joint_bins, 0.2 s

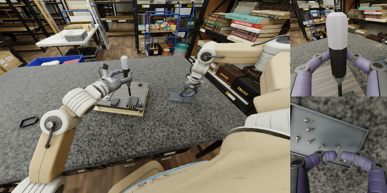R joints 118 69 -127 97 -73 3 -129, 366 -509 781, 7 -4 -100, -41 -91 1, 5, tips 0 -11 130, 0 11 131. L joints 42 -11 -35 95 -30 -41 123, 498 -160 1005, 57 -81 -12, -82 -57 1, 25, tips 0 21 145, 0 -21 146. Torso joints 385. Base. Head -29 46. Camera 105 -43 1255, 61 -34 -72, -49 -87 0

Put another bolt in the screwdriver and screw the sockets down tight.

128 128 128 128 128 128 128 11 128 128 128 128 128 128 126 128 126 127 131 130 125 20 128 128 128 128 128 128 128 128 128 128 128 128
